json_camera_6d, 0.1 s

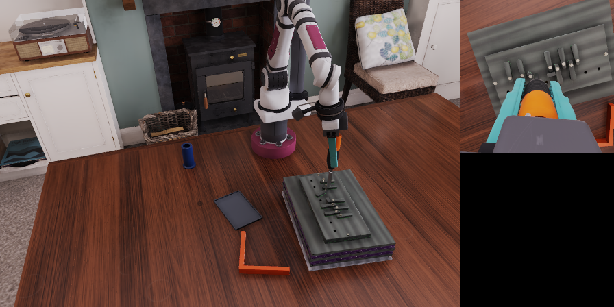R 283 13 1015, 22 81 54, -22 58 -78, 30. Camera 1604, -5 -81 -59
{"arm": {"position": [0.283, 0.013, 1.015], "rotation": [0.950, -0.053, -0.308, -0.221, 0.584, -0.781], "gripper": 0.030}}

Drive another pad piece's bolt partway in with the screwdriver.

{"arm": {"position": [0.282, 0.013, 1.015], "rotation": [0.950, -0.054, -0.308, -0.221, 0.583, -0.782], "gripper": 0.000}}
